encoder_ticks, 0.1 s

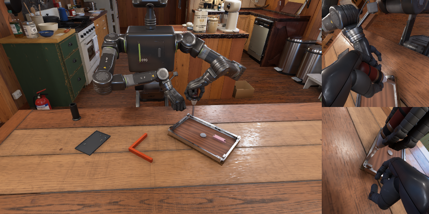R joints 75 6 -97 116 35 -74 74, 305 146 60, -6 6 -100, 73 68 0, 4, tips 18 33 106, 18 61 107, 7 43 74, -10 40 66, -21 39 60. L joints 45 58 -31 117 108 -96 -59, 331 226 152, 0 0 -100, 36 93 0, 27, tips 16 -24 124, 24 -67 125, 6 -67 125, -10 -43 56, -22 -42 51. Torso joints 250. Base. Camera 1194 1 658, -84 5 -54, 5 100 0
2905,2121,945,3373,2450,1210,2895,4,18,33,106,18,61,107,7,43,74,-10,40,66,-21,39,60,2558,2705,1691,3381,3272,958,1372,27,16,-24,124,24,-67,125,6,-67,125,-10,-43,56,-22,-42,51,250,0,0,2048

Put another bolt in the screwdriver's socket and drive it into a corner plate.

2905,2120,945,3373,2451,1209,2894,4,18,34,106,18,61,107,7,43,74,-10,40,66,-21,39,60,2558,2702,1685,3379,3267,954,1368,12,19,-56,113,22,-50,120,6,-54,121,-10,-43,56,-22,-42,51,250,0,0,2048
